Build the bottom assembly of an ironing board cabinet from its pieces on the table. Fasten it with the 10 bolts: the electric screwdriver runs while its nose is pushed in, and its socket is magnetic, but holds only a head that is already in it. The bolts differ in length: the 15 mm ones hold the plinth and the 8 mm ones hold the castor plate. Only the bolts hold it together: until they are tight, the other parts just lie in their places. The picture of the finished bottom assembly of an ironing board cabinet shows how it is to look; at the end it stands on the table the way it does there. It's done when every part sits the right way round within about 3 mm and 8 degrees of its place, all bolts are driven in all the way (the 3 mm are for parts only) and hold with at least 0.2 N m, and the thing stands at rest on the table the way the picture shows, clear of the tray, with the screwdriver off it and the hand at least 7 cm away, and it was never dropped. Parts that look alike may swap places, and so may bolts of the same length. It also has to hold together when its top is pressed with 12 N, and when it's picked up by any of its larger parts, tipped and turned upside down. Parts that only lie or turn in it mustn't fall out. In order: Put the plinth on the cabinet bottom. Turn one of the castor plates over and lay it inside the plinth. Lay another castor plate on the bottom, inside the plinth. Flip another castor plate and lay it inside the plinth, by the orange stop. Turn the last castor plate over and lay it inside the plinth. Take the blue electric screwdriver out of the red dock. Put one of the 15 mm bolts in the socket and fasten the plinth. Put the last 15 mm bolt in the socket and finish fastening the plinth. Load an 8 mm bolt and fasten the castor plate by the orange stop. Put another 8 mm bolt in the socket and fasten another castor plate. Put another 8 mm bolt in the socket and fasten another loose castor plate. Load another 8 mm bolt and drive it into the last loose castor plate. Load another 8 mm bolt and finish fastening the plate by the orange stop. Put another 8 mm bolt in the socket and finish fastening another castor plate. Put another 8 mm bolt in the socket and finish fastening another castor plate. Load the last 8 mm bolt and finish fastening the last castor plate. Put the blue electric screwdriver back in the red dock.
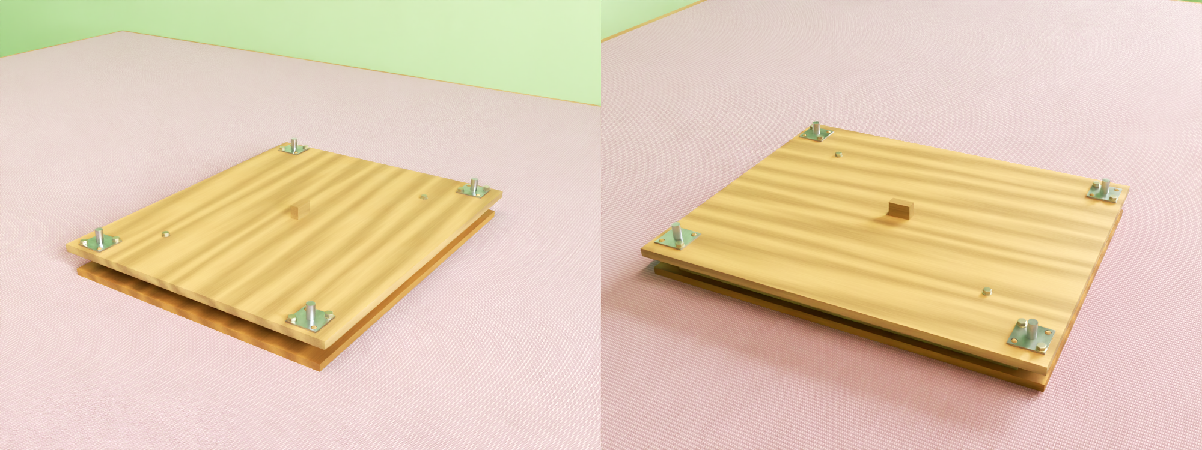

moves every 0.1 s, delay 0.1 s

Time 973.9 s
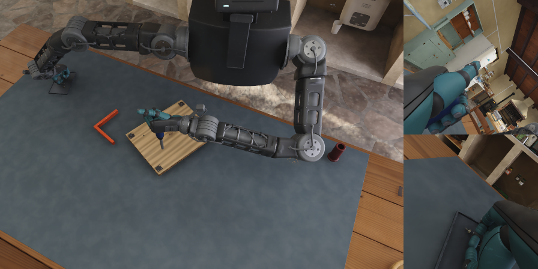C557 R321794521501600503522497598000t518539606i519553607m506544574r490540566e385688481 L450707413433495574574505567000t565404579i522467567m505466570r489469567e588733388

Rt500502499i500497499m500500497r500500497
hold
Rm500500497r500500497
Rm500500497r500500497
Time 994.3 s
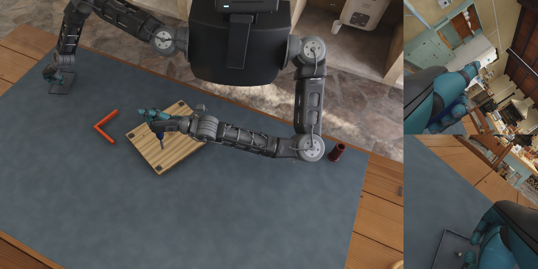C557 R318788509497600501404497529003t518534606i518561607m506543574r490540566e396667506 L450707413433495574574505567000t565404579i522467567m505466570r489469567e588733388

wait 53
R500500500500501500500
R500501500498507500500 L498500500
R501502500497511500500 L497500500
R502502500500508500500 L497500500500500499500
R502502500503503500500
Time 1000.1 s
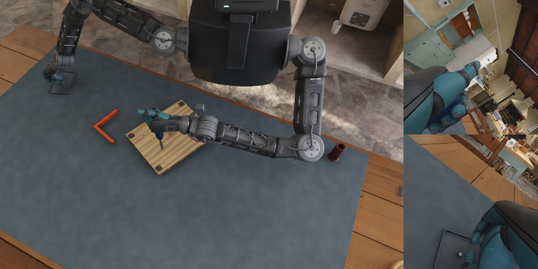C557 R318788509497600498407498537003t518534606i518561607m506543574r490540566e395667504 L449708413433495574574505567000t565404579i522467567m505466570r489469567e587733388

R502502501
hold
R500500500
hold
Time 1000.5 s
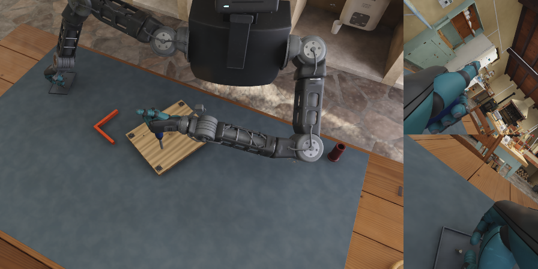C557 R319789510497600501408497539003t518534606i518561607m506543574r490540566e394667503 L449708413433495574574504567000t565404579i522467567m505466570r489469567e587734388

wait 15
R499501499
R498504495
R497507493
R498508493
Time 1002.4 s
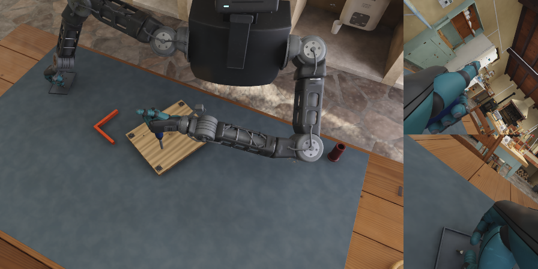C557 R319789509497600501408497539003t518534606i518561607m506543574r490540566e394667502 L449708413433495574574504567000t565404579i522467567m505466570r489469567e587734388

R499507495
R499506498
R499504500
R500502500
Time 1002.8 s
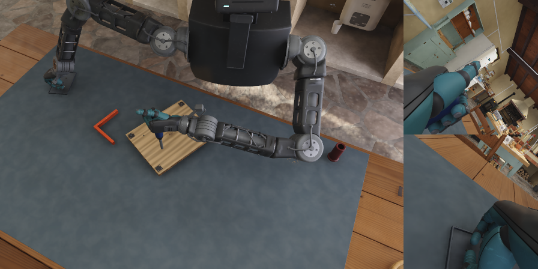C557 R318792507497600501408497539003t518534606i518561607m506543574r490540566e393670501 L449708413433495574574504567000t565404579i522467567m505466570r489469567e587734388

hold
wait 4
R500501500
hold
hold
